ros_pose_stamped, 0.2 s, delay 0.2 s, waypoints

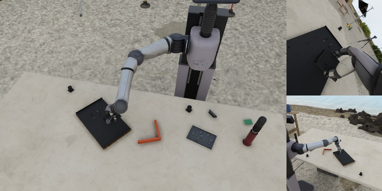R 504 -448 84, 0 1 -100, -61 -79 0, 48, tips 12 10 104, 20 71 105, 6 71 105, -9 36 47. Base. Camera 1186 -95 1125, -64 -15 -76, -22 98 -1
pose: {position: {x: 0.5036, y: -0.4482, z: 0.0835}, orientation: {x: -0.947, y: 0.322, z: 0.003, w: 0.002}}
gripper: {position: 0.0481}
thumb: {thumb_x: 0.0121, thumb_y: 0.0101, thumb_z: 0.1044}
index: {index_x: 0.0201, index_y: 0.0708, index_z: 0.1054}
middle: {middle_x: 0.0055, middle_y: 0.0708, middle_z: 0.1054}
ring: {ring_x: -0.0085, ring_y: 0.0362, ring_z: 0.0469}
base: {forward: 0.0000, left: 0.0000, turn_left: 0.000}

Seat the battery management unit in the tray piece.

pose: {position: {x: 0.5049, y: -0.4490, z: 0.0455}, orientation: {x: -0.944, y: 0.329, z: 0.005, w: 0.000}}
gripper: {position: 0.0338}
thumb: {thumb_x: 0.0141, thumb_y: 0.0271, thumb_z: 0.1024}
index: {index_x: 0.0191, index_y: 0.0634, index_z: 0.1052}
middle: {middle_x: 0.0055, middle_y: 0.0613, middle_z: 0.1032}
ring: {ring_x: -0.0085, ring_y: 0.0363, ring_z: 0.0468}
base: {forward: 0.0000, left: 0.0007, turn_left: 0.000}
